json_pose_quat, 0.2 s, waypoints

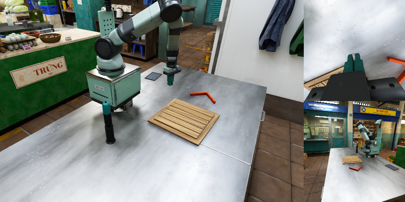R 230 280 102, 1 1 -100, 35 93 1, 6. Camera 711 -725 649, -45 72 -53, 84 54 2
{"arm": {"position": [0.230, 0.280, 0.102], "rotation": [0.006, 0.180, 0.984, 0.006], "gripper": 0.006}}

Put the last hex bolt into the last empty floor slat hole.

{"arm": {"position": [0.267, 0.248, 0.096], "rotation": [-0.055, 0.212, 0.975, 0.023], "gripper": 0.000}}
